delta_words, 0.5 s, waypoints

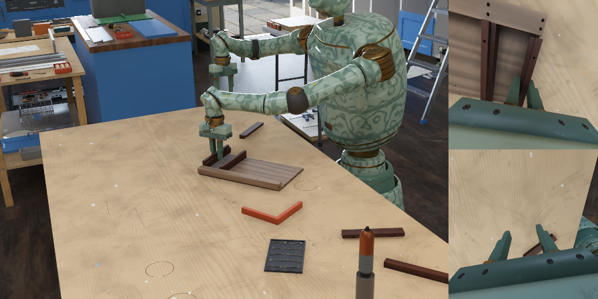R -39 696 2353, 0 100 0, 87 0 49, 52. L -72 804 1924, 0 100 0, -85 0 53, 15. Base. Camera 1598, -2 38 93, 100 6 0

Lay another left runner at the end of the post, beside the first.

R right 0 L left 2 down 4 near 4 close 8 B500500500
